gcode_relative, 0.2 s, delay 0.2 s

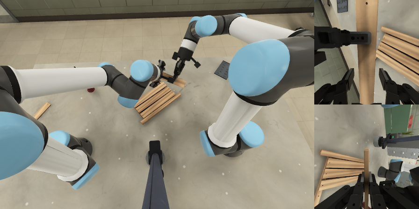R 383 -127 202, -67 40 -62, -54 31 78, 7. L 398 -48 208, 53 -30 -79, -68 40 -61, 58. Camera -97 -3 844, 45 -2 -89, -5 -100 0

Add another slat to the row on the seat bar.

T1 G91 G1 X0.0 Y0.1 Z0.0 A0.0 B0.0 C0.0 S0.4
T2 G91 G1 X0.0 Y0.1 Z0.0
